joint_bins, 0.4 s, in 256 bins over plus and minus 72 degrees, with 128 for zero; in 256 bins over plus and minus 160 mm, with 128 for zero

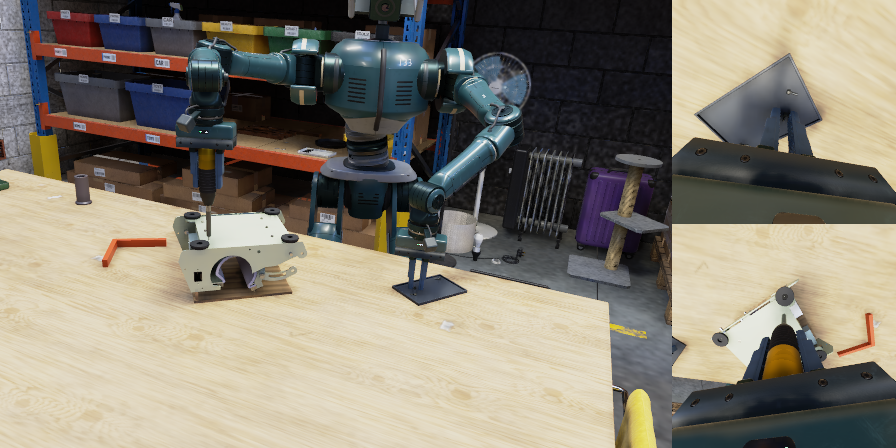R joints 100 42 -104 56 -80 88 13, 586 -375 252, 0 0 -100, -1 -100 0, 35. L joints 78 14 -111 64 -90 64 41, 527 85 18, -1 0 -100, -19 -98 0, 12. Torso joints 416. Base. Camera 1680 -133 579, -94 2 -35, 0 100 6

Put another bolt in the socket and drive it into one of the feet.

128 127 128 127 128 128 128 0 127 127 128 127 128 128 128 29 128 128 128 128
